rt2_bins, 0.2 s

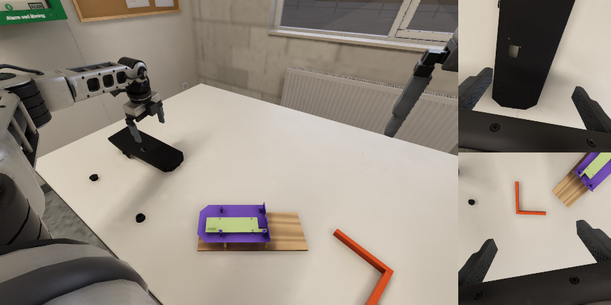R 399 -59 374, 0 0 -100, 0 100 0, 110. L 433 614 122, 6 11 -99, 98 16 8, 110. Base. Head 35 40. Camera 109 49 505, 63 44 -64, 57 -82 0

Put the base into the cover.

0 128 128 128 128 128 128 0 119 138 131 137 140 126 0 128 128 128 128 128
